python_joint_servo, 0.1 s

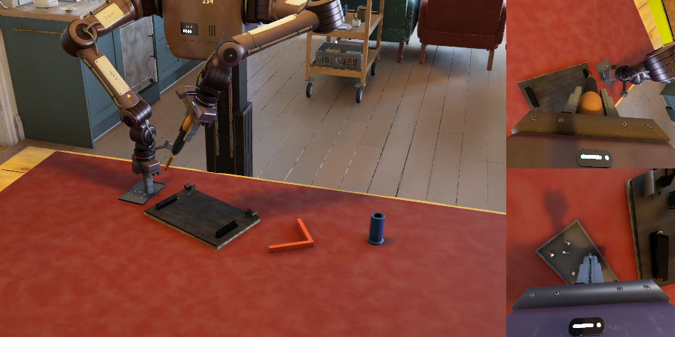R joints 79 19 -139 95 -39 -14 -161, 354 -121 16, 0 0 -100, 57 82 0, 2. L joints 103 48 -115 111 -46 15 -65, 456 73 295, 0 -50 -87, -66 -65 37, 34. Torso joints 848. Base. Camera 1922 746 1007, -85 -27 -46, -30 95 -1
right.servo_j([1.383, 0.324, -2.421, 1.651, -0.672, -0.241, -2.816])
right.gripper.move(0.002)
left.servo_j([1.793, 0.830, -2.002, 1.941, -0.795, 0.267, -1.136])
left.gripper.move(0.034)
torso.move(0.848)
base.move(0.000, 0.000, 0.000)

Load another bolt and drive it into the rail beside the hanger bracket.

right.servo_j([1.413, 0.345, -2.411, 1.692, -0.687, -0.241, -2.800])
right.gripper.move(0.000)
left.servo_j([1.795, 0.833, -2.001, 1.943, -0.795, 0.267, -1.136])
left.gripper.move(0.000)
